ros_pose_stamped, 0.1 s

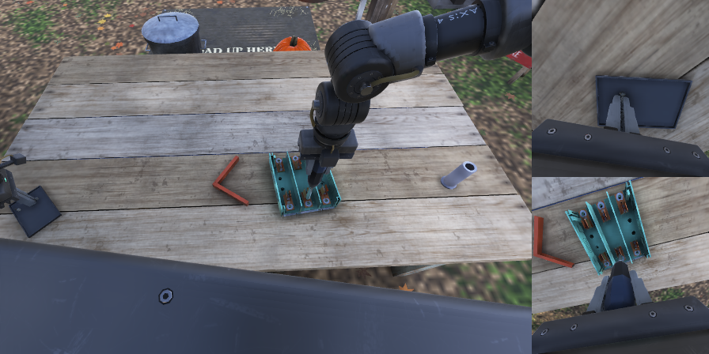R 438 -79 198, 0 0 -100, 16 -99 0, 33. L 332 769 15, 0 0 -100, -71 -70 0, 3. Base. Head 7 60. Camera 117 8 695, 49 6 -87, 12 -99 0
right_pose: {position: {x: 0.4383, y: -0.0791, z: 0.1979}, orientation: {x: 0.997, y: 0.078, z: -0.001, w: 0.001}}
right_gripper: {position: 0.0329}
left_pose: {position: {x: 0.3318, y: 0.7687, z: 0.0150}, orientation: {x: 0.923, y: -0.384, z: 0.000, w: 0.001}}
left_gripper: {position: 0.0028}
base: {forward: 0.0000, left: 0.0000, turn_left: 0.000}
head: {pan: 0.122, tilt: 1.049}

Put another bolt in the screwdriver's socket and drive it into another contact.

right_pose: {position: {x: 0.4378, y: -0.0790, z: 0.1950}, orientation: {x: 0.997, y: 0.078, z: -0.002, w: 0.000}}
right_gripper: {position: 0.0000}
left_pose: {position: {x: 0.3315, y: 0.7688, z: 0.0147}, orientation: {x: 0.923, y: -0.384, z: 0.000, w: 0.002}}
left_gripper: {position: 0.0004}
